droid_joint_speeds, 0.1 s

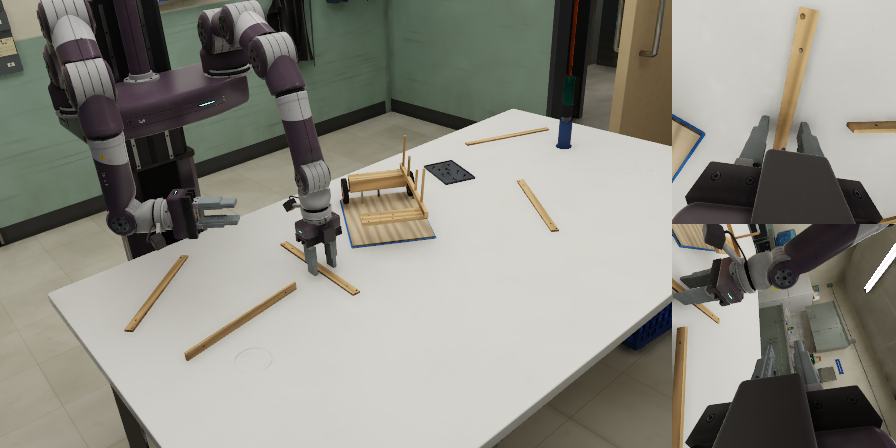R joints 10 49 69 63 -58 -91 -91, 481 -69 220, 66 75 0, 0 0 100, 28. L joints -8 77 17 63 0 22 7, 502 123 17, 1 0 -100, -3 -100 0, 42. Torso joints 828. Base. Camera 1563 -580 794, -72 51 -47, 61 79 -8

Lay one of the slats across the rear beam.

[0.00, 0.00, 0.00, 0.00, 0.00, 0.00, 0.00, 0.70, -0.03, 0.06, -0.02, -0.06, 0.00, 0.01, 0.03, 0.56, 0.000, 0.000, 0.000, 0.00]
